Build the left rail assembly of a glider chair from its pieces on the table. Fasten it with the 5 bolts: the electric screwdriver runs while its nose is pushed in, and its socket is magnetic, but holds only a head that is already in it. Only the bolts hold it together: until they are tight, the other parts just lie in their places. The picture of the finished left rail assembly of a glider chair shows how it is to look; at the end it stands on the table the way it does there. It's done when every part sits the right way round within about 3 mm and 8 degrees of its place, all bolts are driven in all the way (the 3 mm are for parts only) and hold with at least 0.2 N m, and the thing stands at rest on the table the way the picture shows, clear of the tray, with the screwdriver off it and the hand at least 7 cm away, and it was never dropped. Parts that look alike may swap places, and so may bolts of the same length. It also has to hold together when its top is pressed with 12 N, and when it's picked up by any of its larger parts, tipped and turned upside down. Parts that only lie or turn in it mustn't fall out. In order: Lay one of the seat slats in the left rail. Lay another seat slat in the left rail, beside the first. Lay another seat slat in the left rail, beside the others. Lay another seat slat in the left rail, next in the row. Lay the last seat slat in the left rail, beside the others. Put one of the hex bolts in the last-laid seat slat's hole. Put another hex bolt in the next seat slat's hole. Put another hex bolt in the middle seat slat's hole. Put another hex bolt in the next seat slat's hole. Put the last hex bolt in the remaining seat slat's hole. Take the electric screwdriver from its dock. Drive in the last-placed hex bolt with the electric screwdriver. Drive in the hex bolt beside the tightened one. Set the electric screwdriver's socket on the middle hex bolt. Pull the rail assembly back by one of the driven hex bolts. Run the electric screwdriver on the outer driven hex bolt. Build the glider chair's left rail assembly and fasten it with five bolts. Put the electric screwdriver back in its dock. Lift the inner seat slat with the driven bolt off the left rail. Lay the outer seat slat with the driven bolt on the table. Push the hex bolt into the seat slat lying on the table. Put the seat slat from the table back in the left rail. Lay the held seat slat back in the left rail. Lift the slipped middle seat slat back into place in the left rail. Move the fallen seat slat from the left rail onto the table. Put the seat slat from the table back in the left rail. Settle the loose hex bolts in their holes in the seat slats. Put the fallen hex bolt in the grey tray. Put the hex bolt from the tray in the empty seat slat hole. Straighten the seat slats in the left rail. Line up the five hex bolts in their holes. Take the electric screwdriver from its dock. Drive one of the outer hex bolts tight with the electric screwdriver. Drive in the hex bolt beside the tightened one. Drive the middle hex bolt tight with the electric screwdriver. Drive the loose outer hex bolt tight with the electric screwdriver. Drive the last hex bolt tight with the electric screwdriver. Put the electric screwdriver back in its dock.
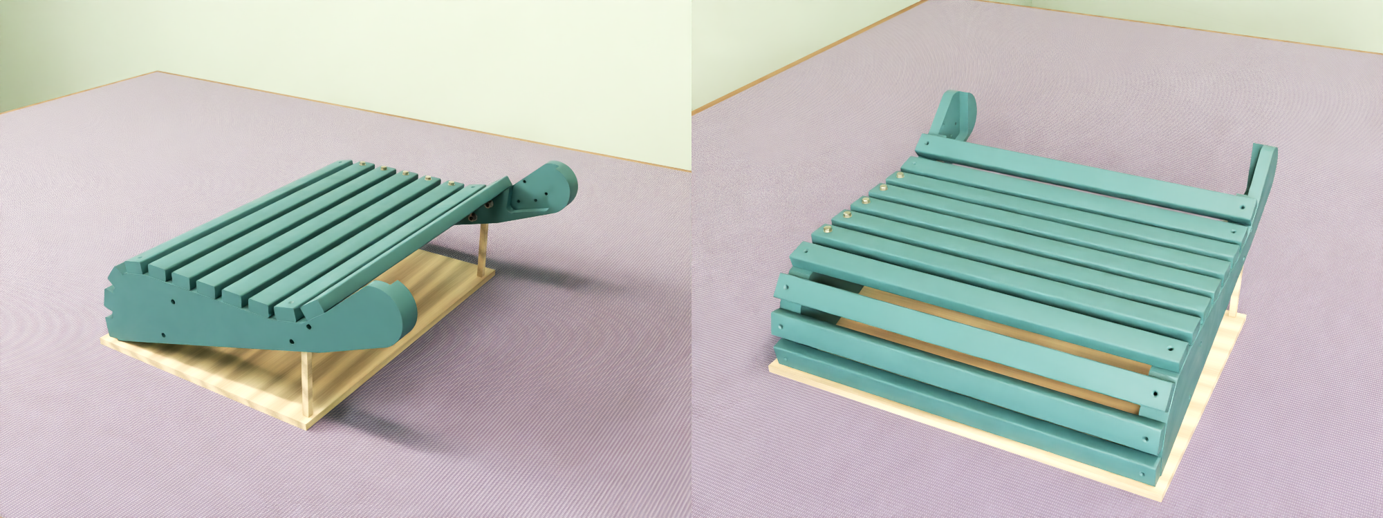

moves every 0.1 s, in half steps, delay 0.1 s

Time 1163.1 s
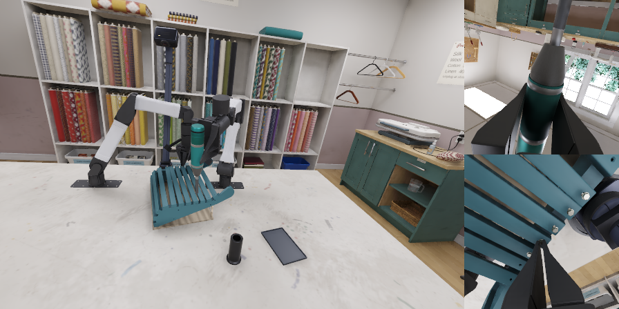C522 R447611488505599509406501535005 L473560391463518409593497462037

hold
hold
hold
hold
hold
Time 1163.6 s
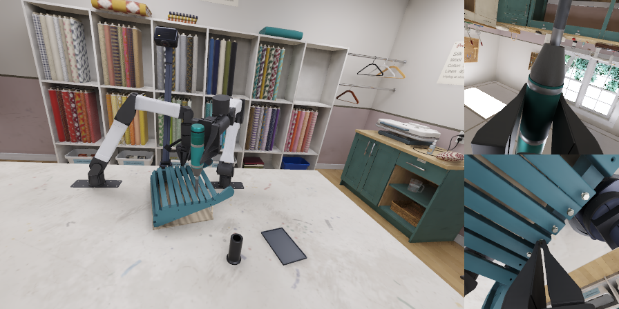C522 R447611488505599509406501535005 L473560391463518409593497462037

hold
hold
hold
hold
hold
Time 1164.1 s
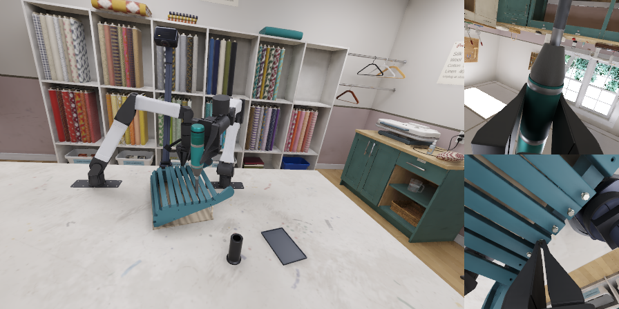C522 R447611488505599509406502535005 L473560391463518409593497462037

hold
hold
hold
hold
hold
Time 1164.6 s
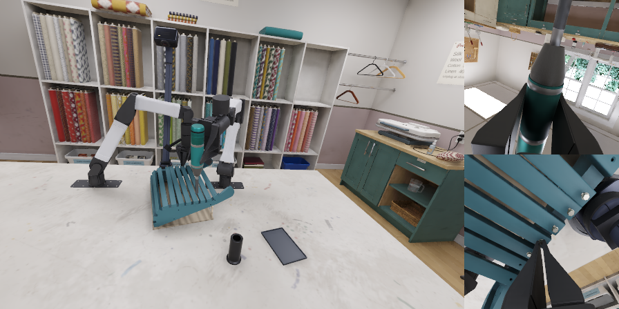C522 R447611488505599509406502535005 L473560391463518409593497462037

hold
hold
hold
hold
hold
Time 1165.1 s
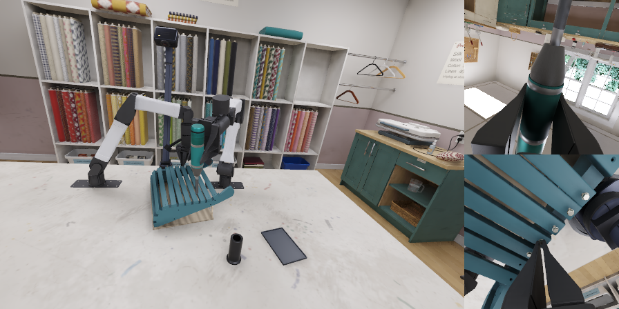C522 R447611488505599509406502535005 L473560391463518409593497462037

hold
hold
hold
hold
hold
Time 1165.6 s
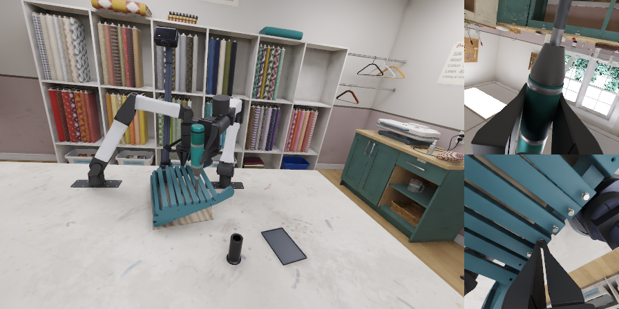C522 R447611488505599509406502535005 L473560391463518409593497462037

hold
hold
hold
hold
hold
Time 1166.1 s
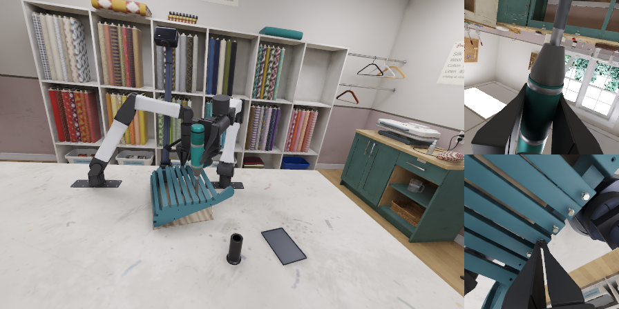C522 R447611488505599509406502535005 L473560391463518409593497462037

hold
hold
hold
hold
hold
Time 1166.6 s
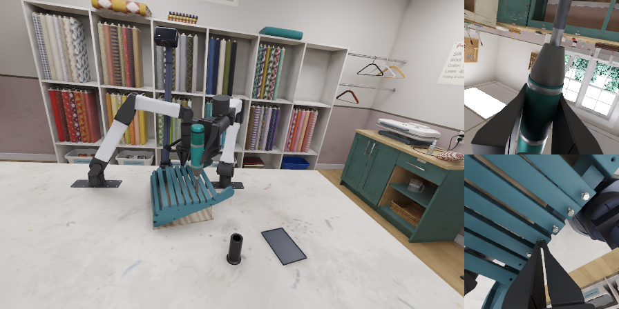C522 R447611488505599509406502535005 L473560391463518409593497462037

hold
hold
hold
hold
hold
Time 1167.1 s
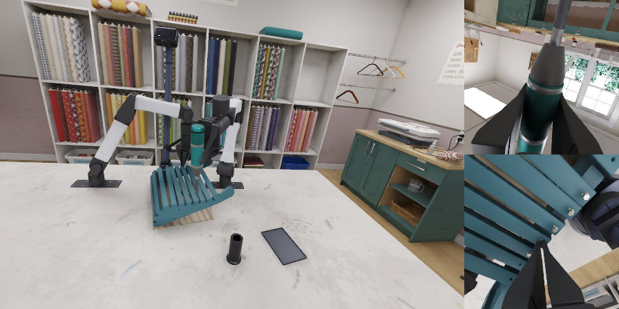C522 R447611488505599509406502535005 L473560391463518409593497462037

hold
hold
hold
hold
hold
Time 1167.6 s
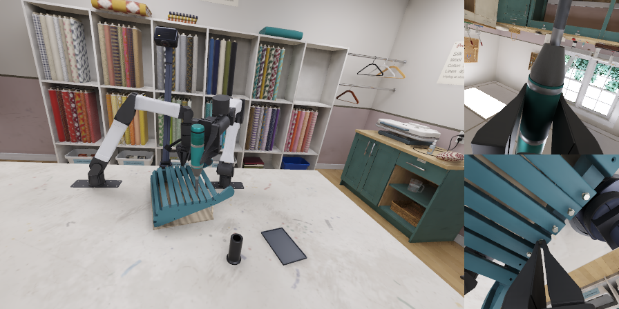C522 R447611488505599509406502535005 L473560391463518409593497462037

hold
hold
hold
hold
hold
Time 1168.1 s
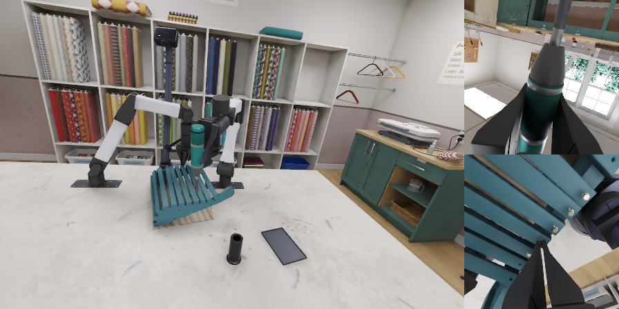C522 R447611488506599509406502535005 L473560391463518409593497462037

hold
hold
hold
hold
hold
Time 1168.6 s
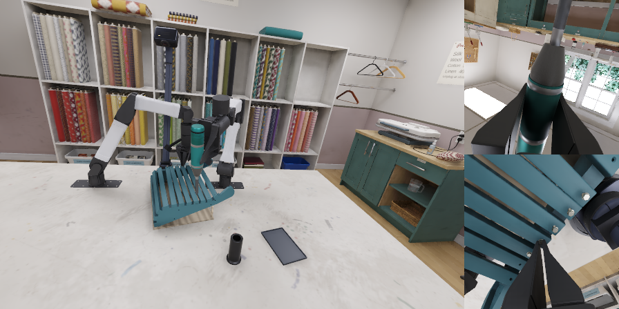C522 R447611488506599509406502535005 L473560391463518409593497462037

hold
hold
hold
hold
hold
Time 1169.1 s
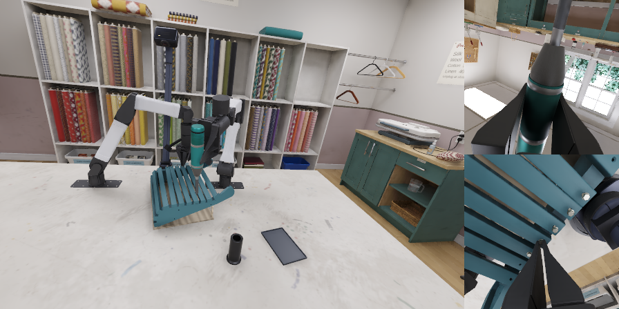C522 R447611488506599509406502535005 L473560391463518409593497462037

hold
hold
hold
hold
hold
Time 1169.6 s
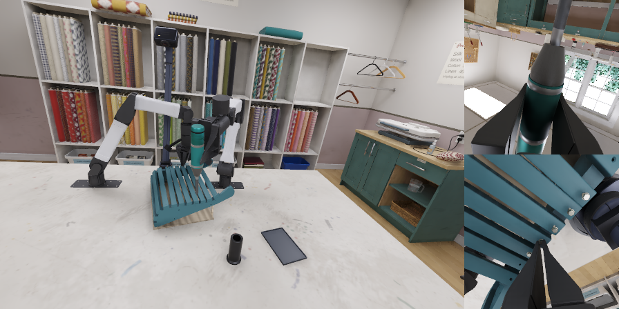C522 R447611488506599509406502535005 L473560391463518409593497462037

hold
hold
hold
hold
hold
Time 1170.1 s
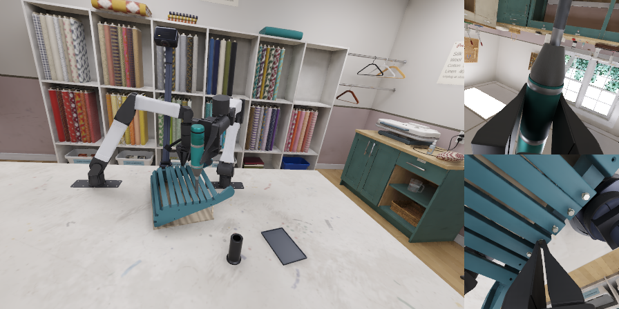C522 R447611488506599509406502535005 L473560391463518409593497462037

hold
hold
hold
hold
hold
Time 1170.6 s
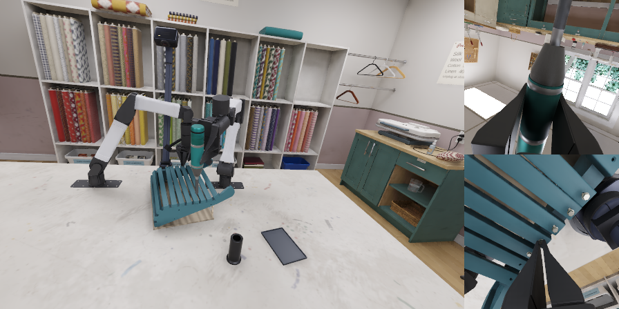C522 R447611488506599509406502535005 L473560391463518409593497462037

hold
hold
hold
hold
hold
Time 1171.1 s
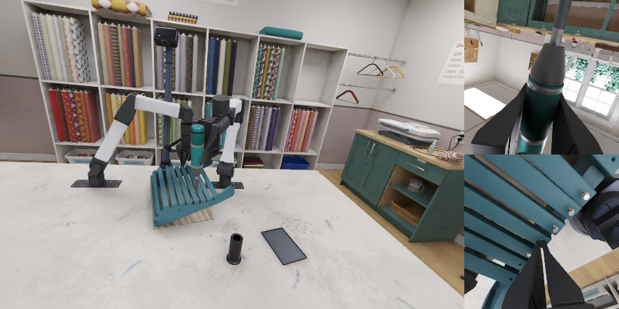C522 R447611488506599509406502535005 L473560391463518409593497462037

hold
hold
hold
hold
hold
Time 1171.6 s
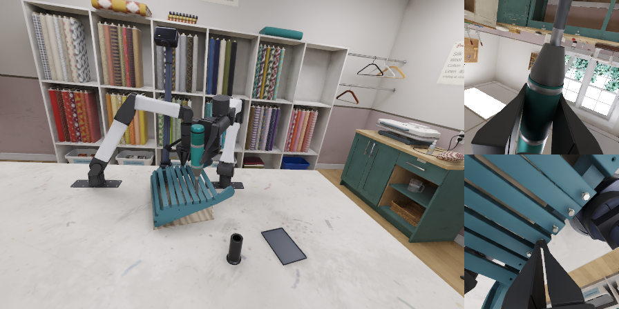C522 R447611488506599509406502535005 L473560391463518409593497462037

hold
hold
hold
hold
hold
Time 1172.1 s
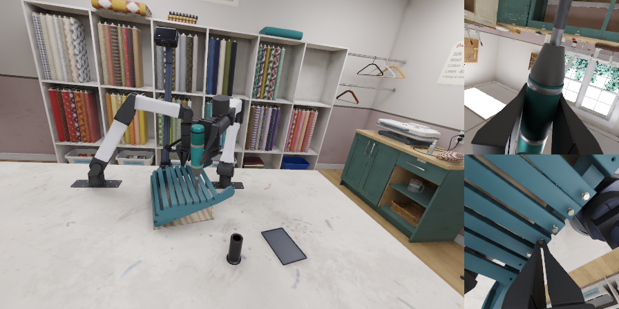C522 R447611488506599509406502535005 L473560391463518409593497462037

hold
hold
hold
hold
hold
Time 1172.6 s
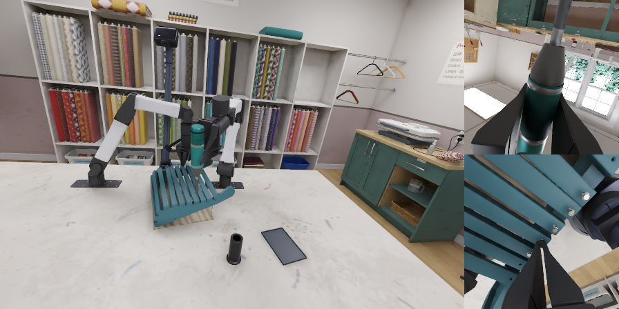C522 R447611488506599509406502535005 L473560391463518409593497462037

hold
hold
hold
hold
hold
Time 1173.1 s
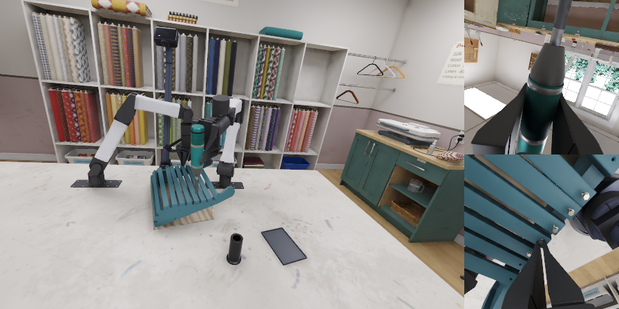C522 R447611488506599509406502535005 L473560391463518409593497462037

hold
hold
hold
hold
hold
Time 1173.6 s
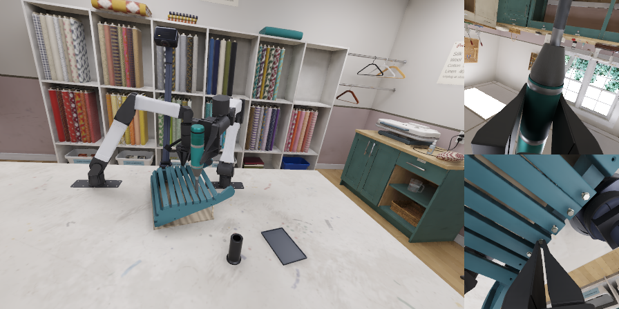C522 R447611488506599509406502535005 L473560391463518409593497462037

hold
hold
hold
hold
hold
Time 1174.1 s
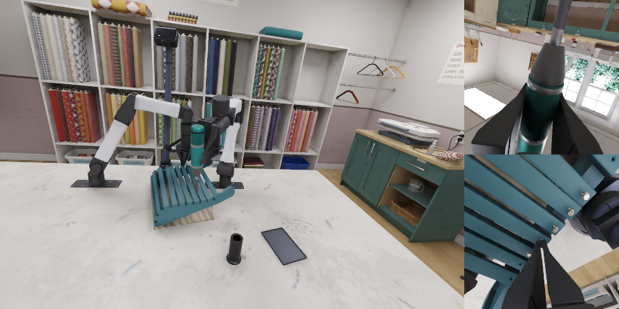C522 R447611488506599509406502535005 L473560391463518409593497462037

hold
hold
hold
hold
hold
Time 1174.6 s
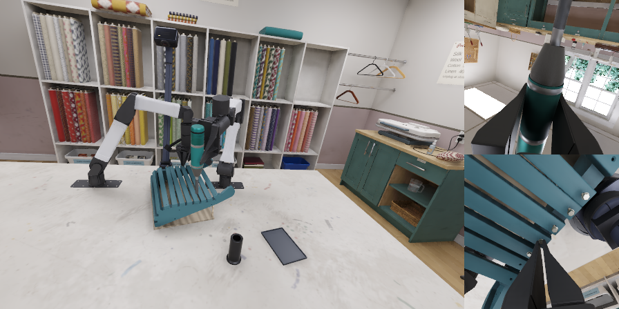C522 R447611488506599509406502535005 L473560391463518409593497462037

hold
hold
hold
hold
hold
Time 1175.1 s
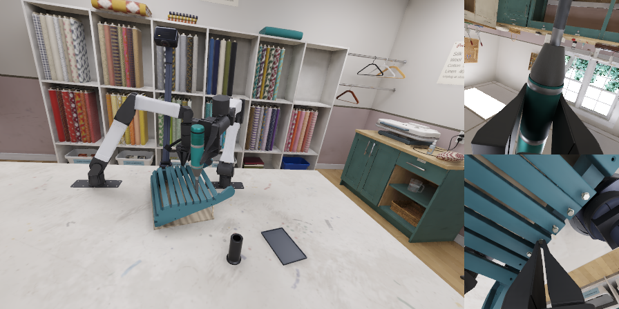C522 R447611488506599509406502535005 L473561391463518409593497462037

hold
hold
hold
hold
hold
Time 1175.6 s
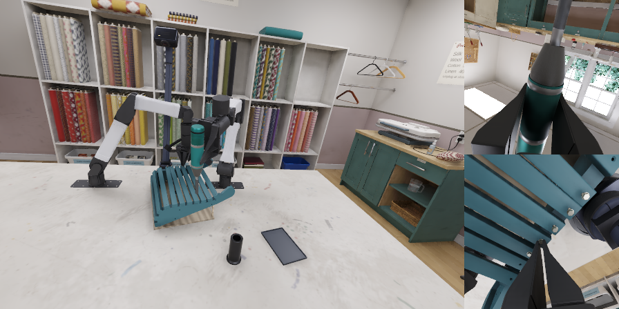C522 R447611488506599509406502535005 L473561391463518409593497462037

hold
hold
hold
hold
hold
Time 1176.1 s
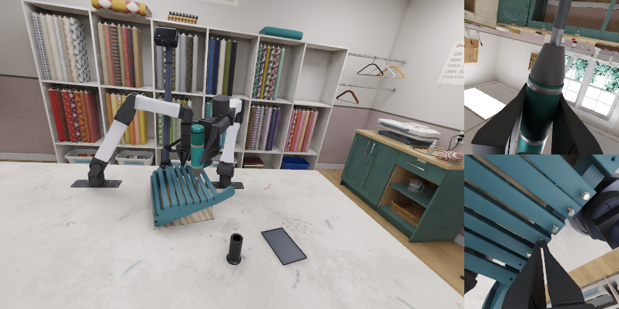C522 R447611488506599509406502535005 L473561391463518409593497462037

hold
hold
hold
hold
hold
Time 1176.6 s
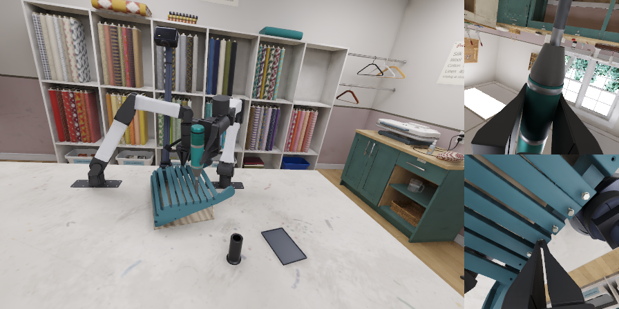C522 R447611488506599509406502535005 L473561391463518409593497462037

hold
hold
hold
hold
hold
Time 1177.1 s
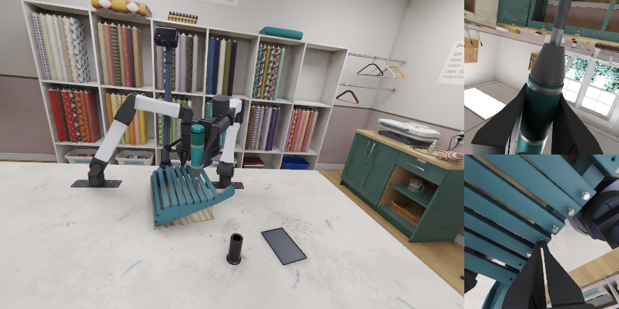C522 R447611488506599509406502535005 L473561391463518409593497462037

hold
hold
hold
hold
hold
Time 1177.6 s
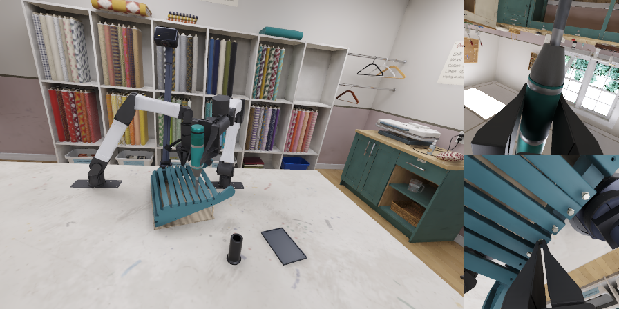C522 R447611488506599509406502535005 L473561391463518409593497462037

hold
hold
hold
hold
hold
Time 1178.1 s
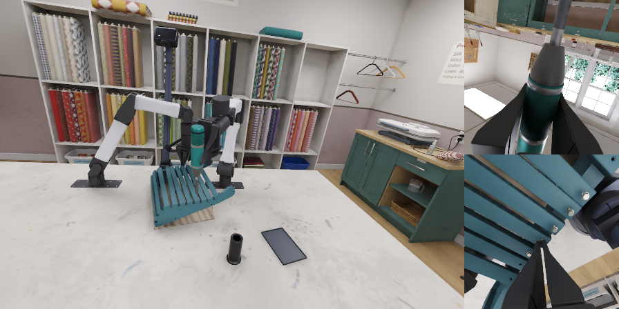C522 R447611488506599509406502535005 L473561391463518409593497462037

hold
hold
hold
hold
hold
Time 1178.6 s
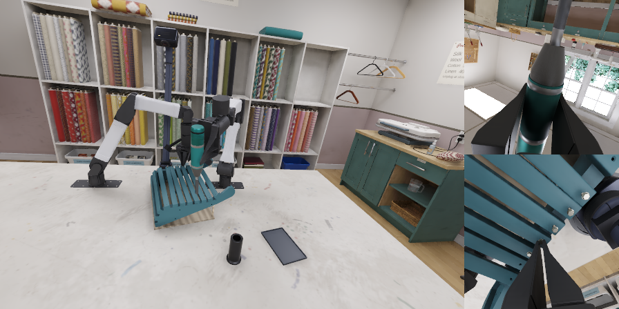C522 R447611488506599509406502535005 L473561391463518409593497462037

hold
hold
hold
hold
hold
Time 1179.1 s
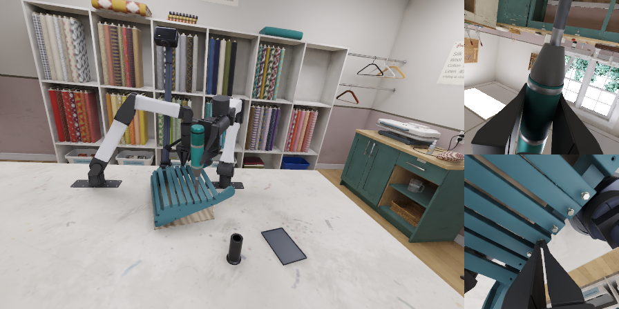C522 R447611488506599510406502535005 L473561391463518409593497462037

hold
hold
hold
hold
hold
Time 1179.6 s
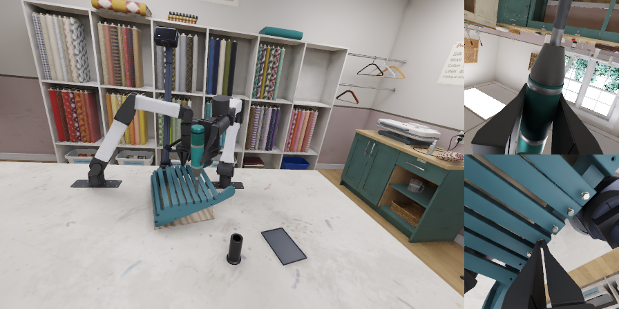C522 R447611488506599510406502535005 L473561391463518409593497462037

hold
hold
hold
hold
hold
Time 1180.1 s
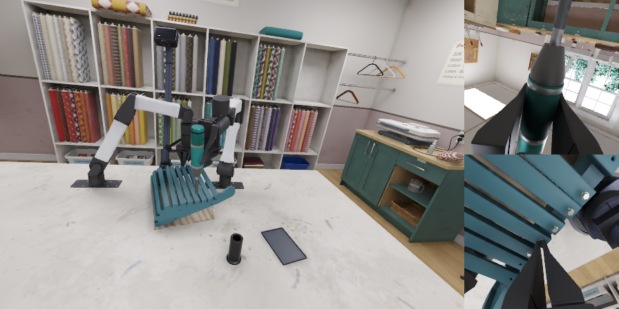C522 R447611488506599510406502535005 L473561391463518409593497462037

hold
hold
hold
hold
hold
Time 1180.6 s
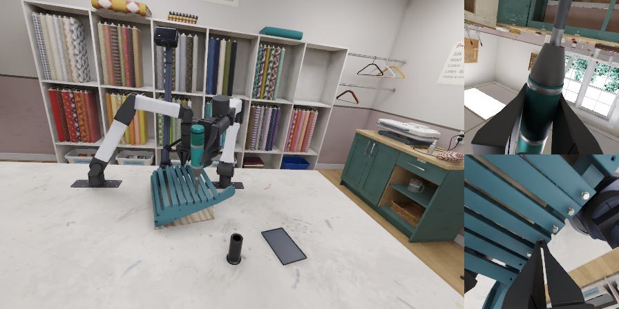C522 R447611488506599510406502535005 L473561391463518409593497462037

hold
hold
hold
hold
hold
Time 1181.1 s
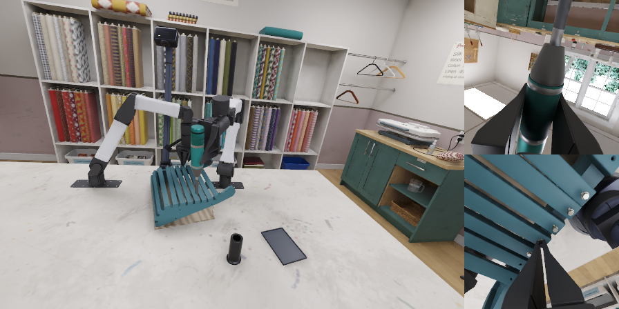C522 R447611488506599510406502535005 L473561391463518409593497462037

hold
hold
hold
hold
hold
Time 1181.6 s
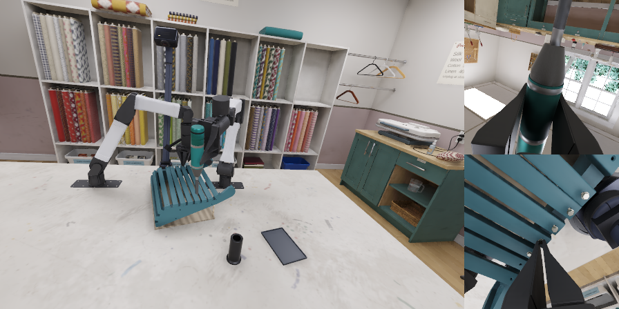C522 R447611488506599510406502535005 L473561391463518409593497462037

hold
hold
hold
hold
hold
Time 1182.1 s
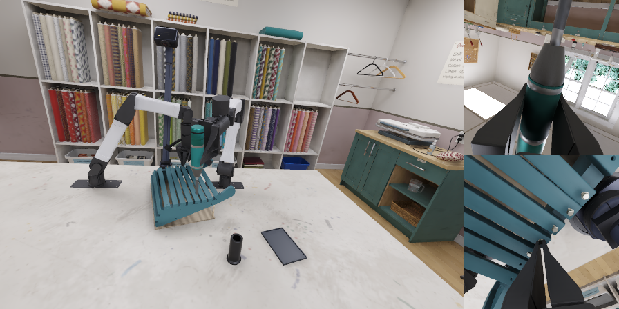C522 R447611488506599510406502535005 L473561391463518409593497462037

hold
hold
hold
hold
hold
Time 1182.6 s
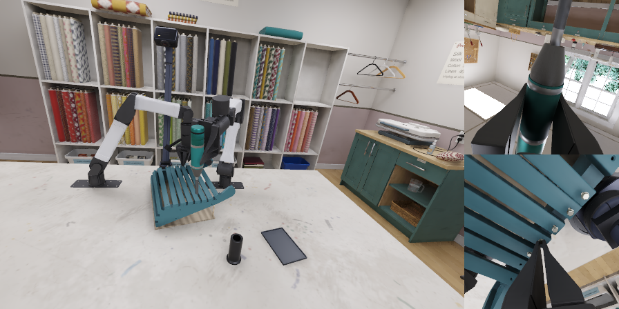C522 R447611488506599510406502535005 L473561391463518409593497462037

hold
hold
hold
hold
hold
